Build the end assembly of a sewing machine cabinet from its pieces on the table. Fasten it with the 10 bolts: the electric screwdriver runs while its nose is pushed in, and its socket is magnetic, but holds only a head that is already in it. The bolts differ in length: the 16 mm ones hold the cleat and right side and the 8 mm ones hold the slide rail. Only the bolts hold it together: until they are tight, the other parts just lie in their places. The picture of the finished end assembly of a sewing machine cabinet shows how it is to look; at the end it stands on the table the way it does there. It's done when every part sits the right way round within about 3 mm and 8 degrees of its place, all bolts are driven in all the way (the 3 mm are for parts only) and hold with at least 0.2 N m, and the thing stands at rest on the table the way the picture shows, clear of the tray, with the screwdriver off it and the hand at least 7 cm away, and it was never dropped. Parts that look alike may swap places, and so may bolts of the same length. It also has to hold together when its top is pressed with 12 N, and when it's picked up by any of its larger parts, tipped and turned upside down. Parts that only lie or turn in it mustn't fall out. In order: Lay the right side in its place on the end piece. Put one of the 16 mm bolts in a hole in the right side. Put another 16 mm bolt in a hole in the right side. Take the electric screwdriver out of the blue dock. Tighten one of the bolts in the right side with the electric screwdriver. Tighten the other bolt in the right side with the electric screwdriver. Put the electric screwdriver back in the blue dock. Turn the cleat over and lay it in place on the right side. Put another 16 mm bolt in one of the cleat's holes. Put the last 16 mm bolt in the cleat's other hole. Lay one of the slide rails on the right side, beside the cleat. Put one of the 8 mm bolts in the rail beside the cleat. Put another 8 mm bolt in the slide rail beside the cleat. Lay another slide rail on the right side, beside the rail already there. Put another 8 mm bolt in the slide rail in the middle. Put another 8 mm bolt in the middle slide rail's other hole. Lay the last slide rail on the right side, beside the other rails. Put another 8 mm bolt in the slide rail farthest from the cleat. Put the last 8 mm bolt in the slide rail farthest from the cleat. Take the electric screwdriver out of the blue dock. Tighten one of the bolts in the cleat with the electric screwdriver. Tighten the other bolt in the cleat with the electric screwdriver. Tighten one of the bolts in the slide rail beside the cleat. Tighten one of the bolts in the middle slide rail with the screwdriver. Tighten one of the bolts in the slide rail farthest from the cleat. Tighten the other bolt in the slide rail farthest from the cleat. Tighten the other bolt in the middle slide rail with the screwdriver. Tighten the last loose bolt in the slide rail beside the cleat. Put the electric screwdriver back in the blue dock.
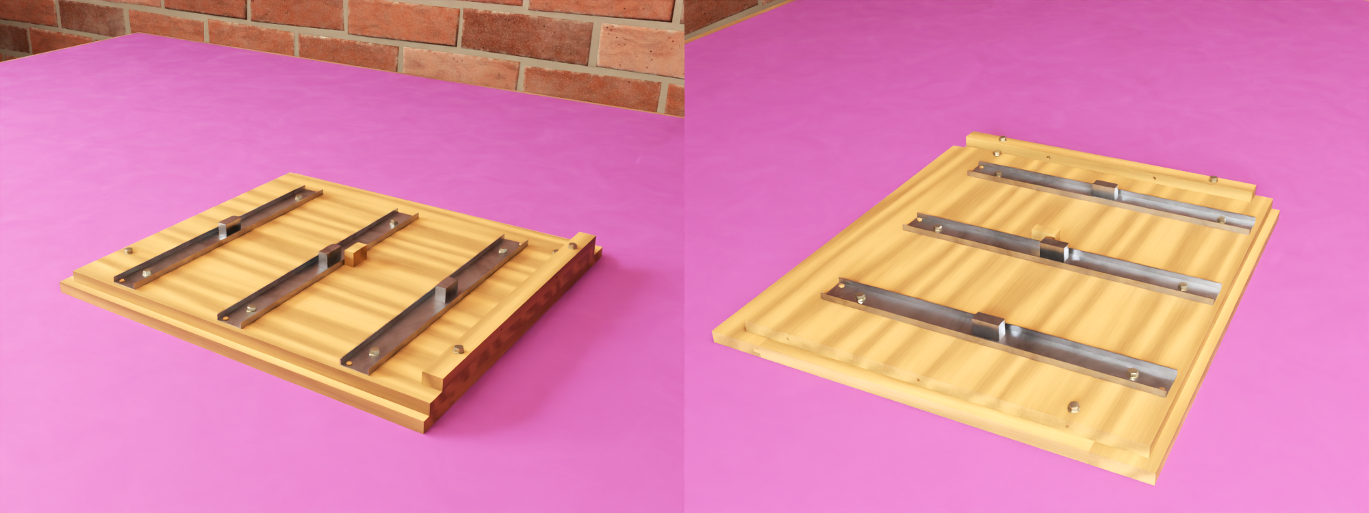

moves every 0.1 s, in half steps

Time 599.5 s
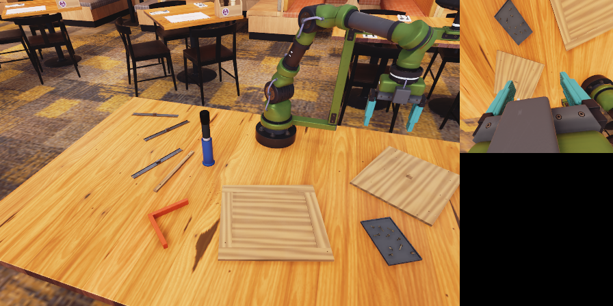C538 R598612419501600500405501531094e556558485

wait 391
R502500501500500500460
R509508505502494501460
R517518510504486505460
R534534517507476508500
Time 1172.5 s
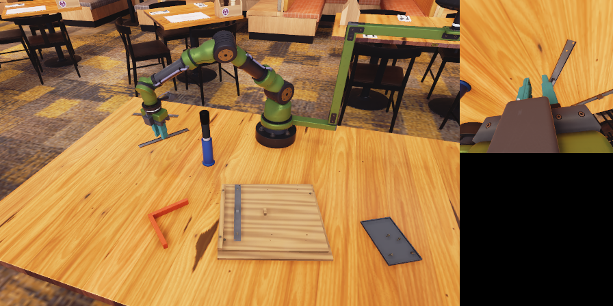C538 R422670500505599512418498557024e488577484

R479522564483552509500
R481522554485544510500
R486518540491532508500e484510516
R491512525495520504500
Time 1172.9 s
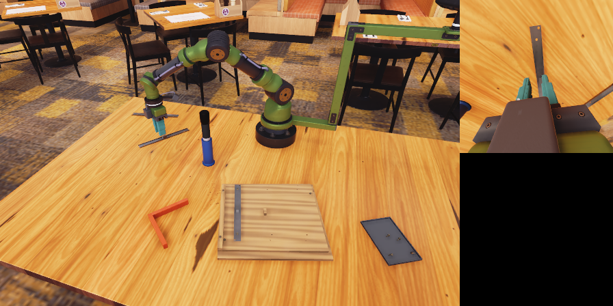C538 R418674511501600500441500581024e483579491

R496504511499510502500
hold
hold
hold
hold
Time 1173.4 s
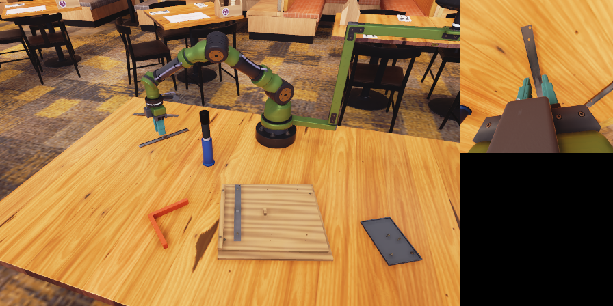C538 R418675513500600500444500583024e483580491

hold
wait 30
R500504500
R500510500
R500520500
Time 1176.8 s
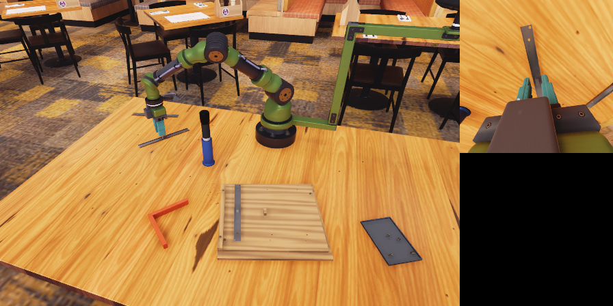C538 R418676513500600500444500583024e482580491

R500528500
R501528498
R498520499
R498510499
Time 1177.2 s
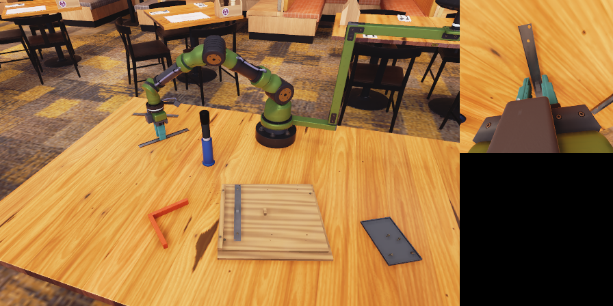C538 R418681513500600500444500583024e480583491

R500504500
hold
hold
R500500500500500500476
hold
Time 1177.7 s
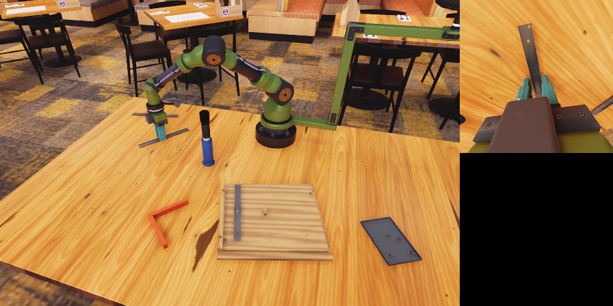C538 R418681513500600500444500583023e480583491

hold
hold
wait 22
R500498500
R500494500
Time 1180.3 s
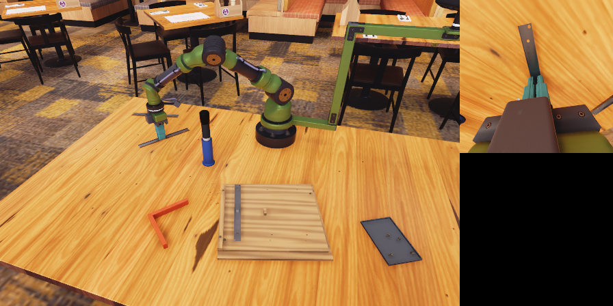C538 R418681513500600500444500583007e480583491

R500484500500498500500
R500474496500496500500
R505468482500488500500
R510466467500476500500
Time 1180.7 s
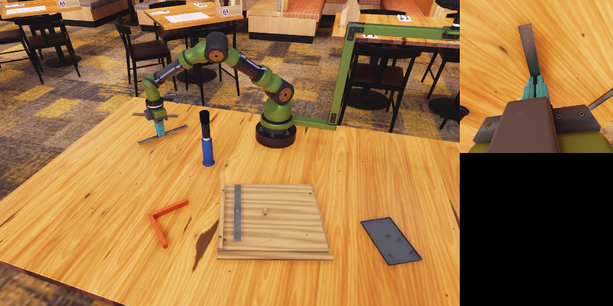C538 R419676510500600500439500579007e483580491

R518472448498462499500
R524480433498448499500
R530486423500440500500
R533488422500438500500
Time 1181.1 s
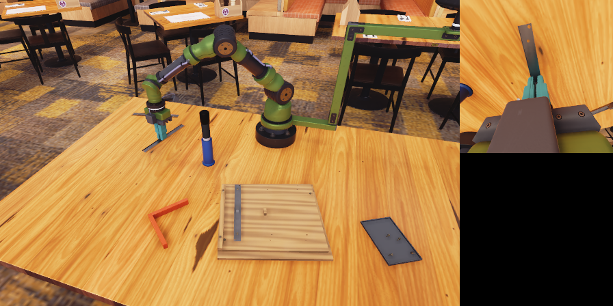C538 R424671496500600499414501550007e489574488

R537488424500436500500
R539490428500436500500
R543490430501436498500
R544490431501438498500
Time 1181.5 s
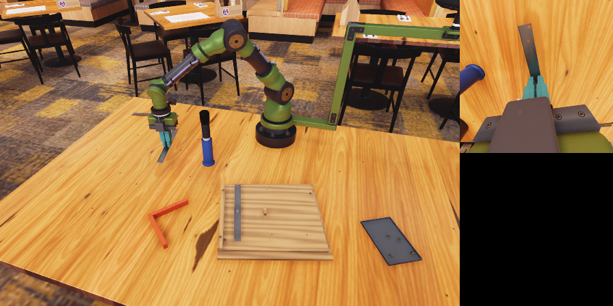C538 R432669480501600500400501505007e496570487

R546490432500438500500
R547492435498436499500e533484491
R548492437498436499500
R549492436500438500500
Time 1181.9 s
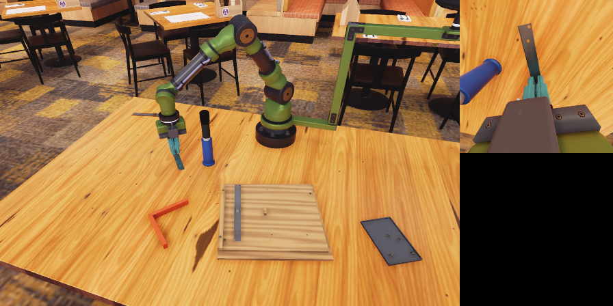C538 R442667466501600500409501459007e503566485

R549492438500438500500
R551492439500436500500
R552494442500436500500
R553494443500436500500
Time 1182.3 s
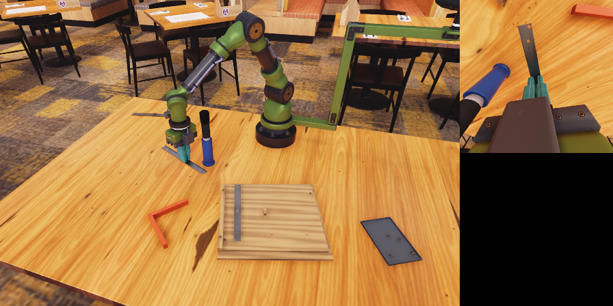C538 R453666454500600501437501422007e508563485

R555494444500438500500
R555494444500438500500
R558496448501436498500
R559498449501436498500
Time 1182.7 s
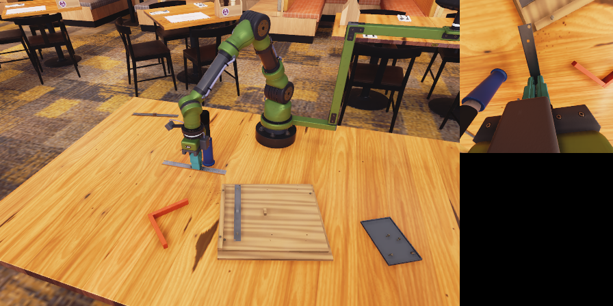C538 R465665442500600501480501402007e512562484

R559498449498438499500
R561498450498438499500
R563500451500436500500
R565502452500436500500
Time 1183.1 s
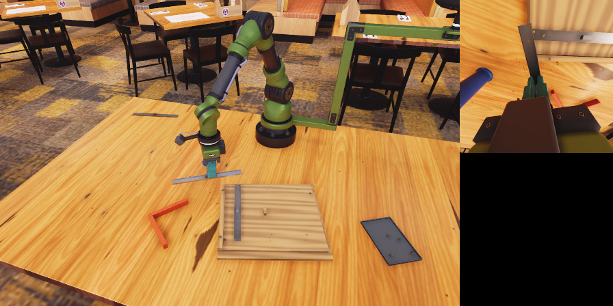C538 R478665431500600501527501404007e515562483

R565504454500438500500
R567502455500438500500
R569504456498436499500
R571506457498436499500
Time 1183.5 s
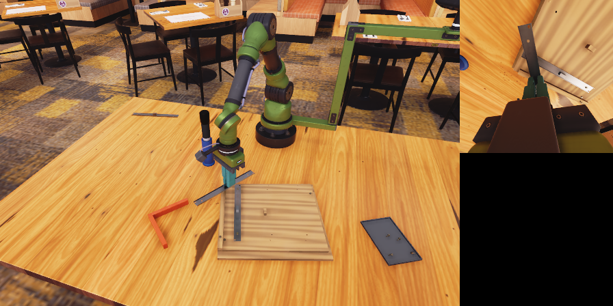C538 R493666421499600500567501426007e517562480

R570510462500438500500e487510490
R572510463500438500500e460518493
R573510466500438500500e445524496
R578510469498436499500e439534490
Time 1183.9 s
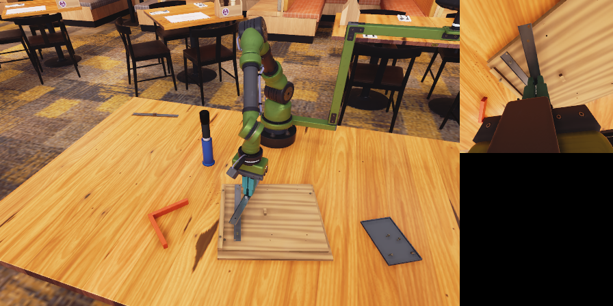C538 R509668414499600501593501465007e511565478

R576514472498442499500e443540483
R566520478498452499500e449546476
R548526484500466500500e459544474
R528528491500480500500
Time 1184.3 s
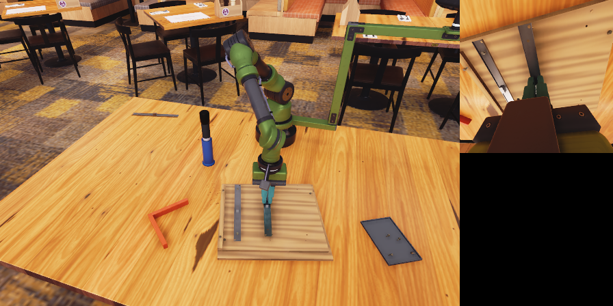C538 R521673410499600500600501495007e500574474

R515522495500490500500
R505514499
R502510501
R501510503501500498500
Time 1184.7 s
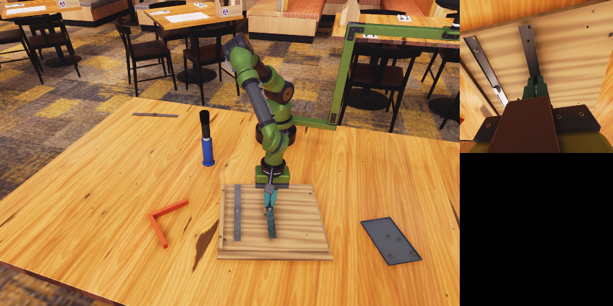C538 R522675409498600499600502498007e500576472

hold
hold
hold
hold
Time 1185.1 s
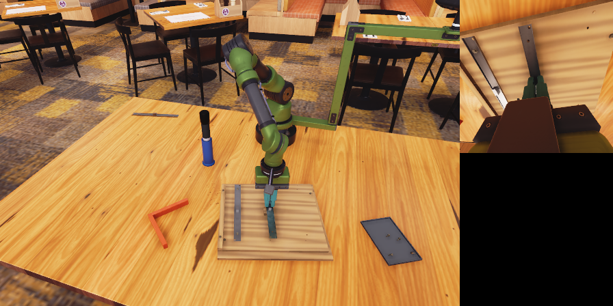C538 R522676409499600500600501499007e499576472

hold
hold
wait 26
R500502500503500499500
R500504500504500500500
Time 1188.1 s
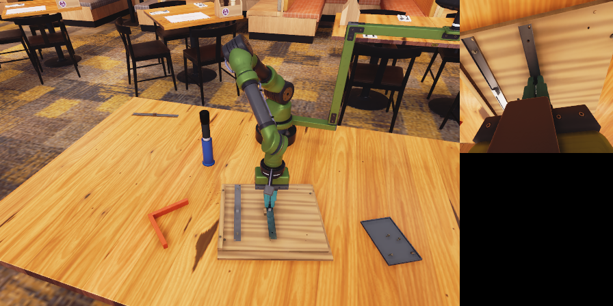C538 R522676409499600501600501498007e499577471

R500506500504500500500
R500506500
R500506500502500501500
R500504500
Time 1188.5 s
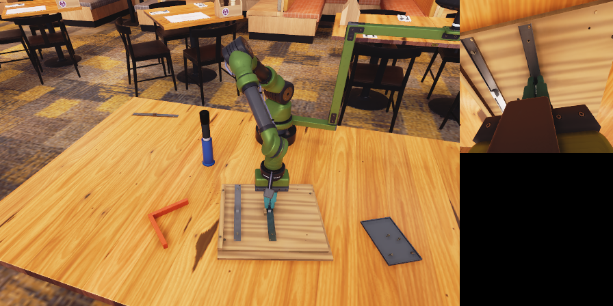C538 R522677409499600503600501498007e499578470

hold
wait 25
R500502500500500500515
R500502500500500500508
hold
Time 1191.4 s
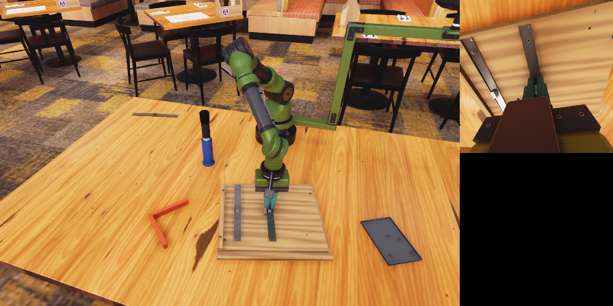C538 R522677409499600503600501498009e499578469

hold
hold
hold
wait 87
R500498500
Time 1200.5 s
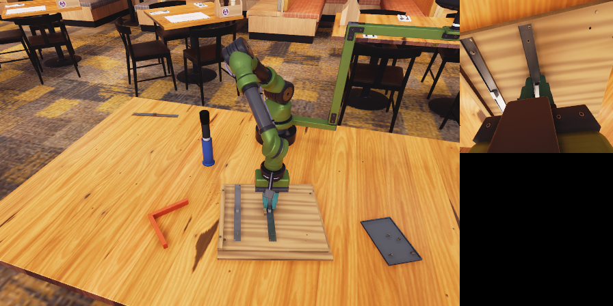C538 R522677409499600503600501498015e499578469

R500496500
R500488500500502500500
R503480499500504500507
R508476498500512500500
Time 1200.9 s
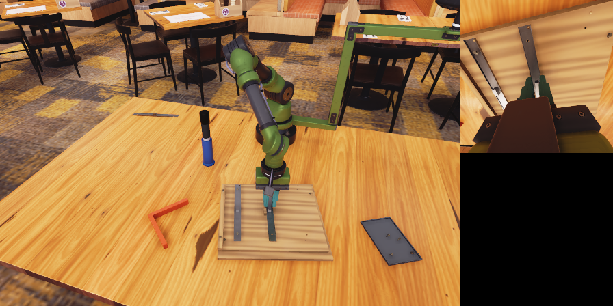C538 R523674409499600503600501496015e500577470

R516476496502524501500
R527482493502540501500
R535488490501552503500
R539492488502558504500e524500482
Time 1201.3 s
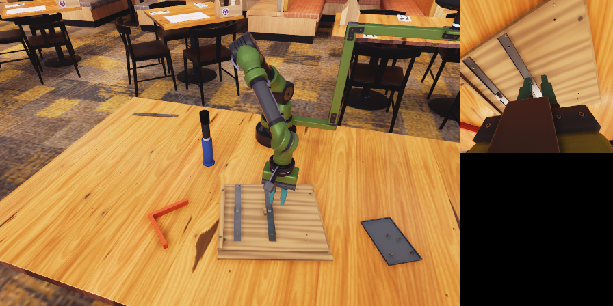C538 R529671408499600504594503465022e504575469

R541494489502560504500
R541498489502560504500
R542496487501562503500
R542496487501562503500
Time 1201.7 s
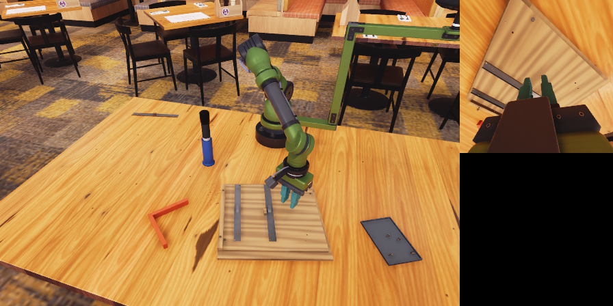C538 R537670405499600507569505428022e510575465

R541496489500562504500
R541498489501562505500
R541496489501562505500
R541498489501560505500
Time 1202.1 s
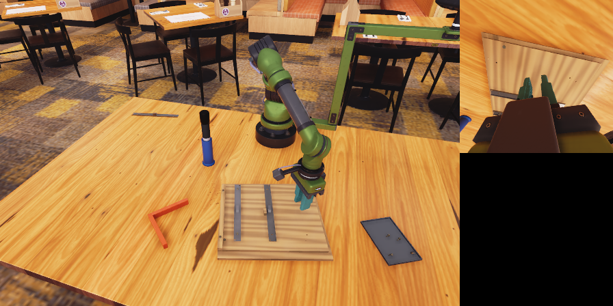C538 R546669403498600508530508405022e518575461

R541498489499560506500
R543498490499562506500
R544498488499562506500
R542500487499560506500e530510485
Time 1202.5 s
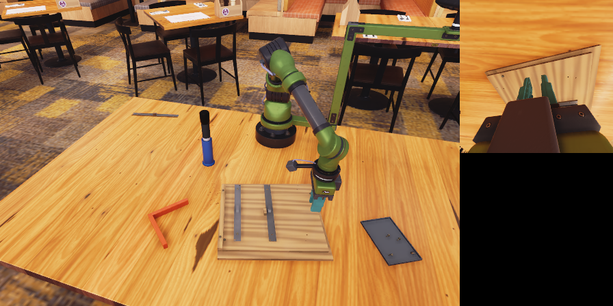C538 R555669400497600508485508401022e525576458

R542502487499560506500
R542500487496562507500
R544500488496562507500
R542502487496560507500
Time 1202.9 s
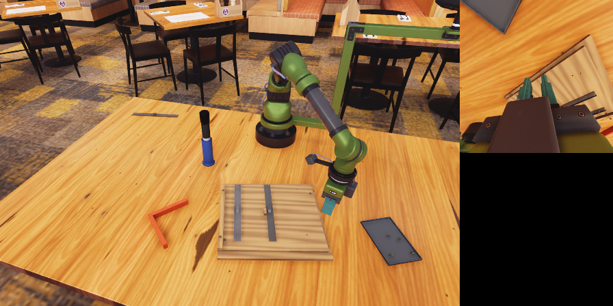C538 R564669398496600508443504418022e533577455

R542504487496560507500
R542504487496562507500
R542504487494562506500
R544504488494562506500
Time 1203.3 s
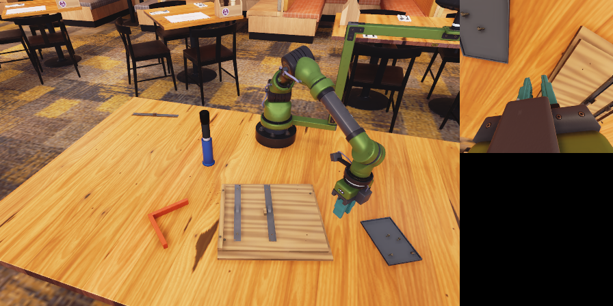C538 R573670395494600507413498451022e541580453

R544506488493560505500
R544506488493560505500
R542506487493560505500
R544506488493562505500
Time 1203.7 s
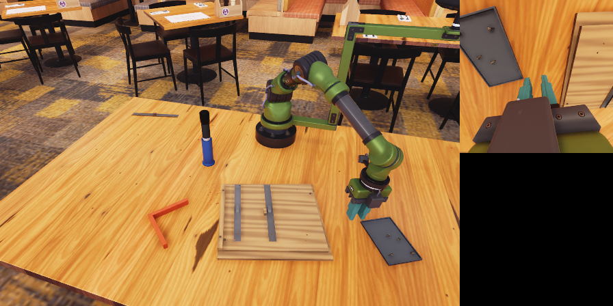C538 R582671393493600504400493493022e549583451

R544506488491562504500
R545508486491560504500e534520494
R545508486489560503500
R545510489489560503500
